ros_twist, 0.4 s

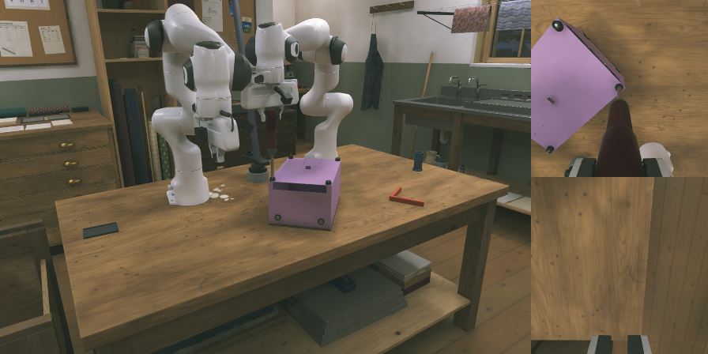R 611 -461 329, 0 0 -100, 100 0 0, 13. L 458 -199 385, 1 0 -100, 0 -100 0, 36. Camera 1519 -845 592, -82 48 -32, 51 86 -3

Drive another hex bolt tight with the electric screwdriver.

right_twist: {linear: {x: 0.000, y: 0.000, z: 0.000}, angular: {x: 0.00, y: 0.00, z: 0.00}}
right_gripper: {position: 0.013}
left_twist: {linear: {x: -0.003, y: 0.001, z: -0.010}, angular: {x: 0.00, y: 0.00, z: 0.00}}
left_gripper: {position: 0.027}
